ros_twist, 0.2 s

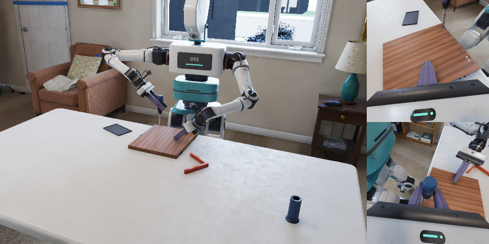R 312 -138 140, 1 74 -67, 100 -1 1, 31. L 473 -21 37, -29 -66 -69, -91 41 0, 0. Base. Camera 2027 330 767, -91 -19 -37, -21 98 3

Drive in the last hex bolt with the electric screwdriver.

right_twist: {linear: {x: -0.001, y: 0.001, z: -0.013}, angular: {x: 0.00, y: 0.00, z: 0.00}}
right_gripper: {position: 0.016}
left_twist: {linear: {x: 0.000, y: 0.000, z: 0.000}, angular: {x: 0.00, y: 0.00, z: 0.00}}
left_gripper: {position: 0.000}
cmd_vel: {linear: {x: 0.000, y: 0.000}, angular: {z: 0.00}}
